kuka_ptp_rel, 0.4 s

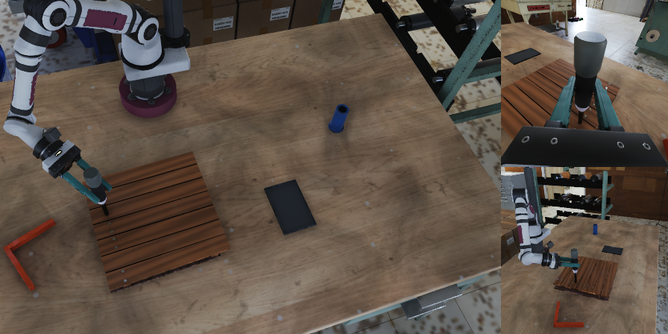R joints 57 44 108 51 90 2, 394 -188 171, 76 57 -32, 59 -80 -1, 29. Camera 1003 -117 1210, -47 24 -85, 32 94 8

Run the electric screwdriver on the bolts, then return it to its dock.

PTP_REL {A1 0.04, A2 -0.59, A3 0.12, A4 -0.21, A5 0.15, A6 0.41}
GRIP(0.4)
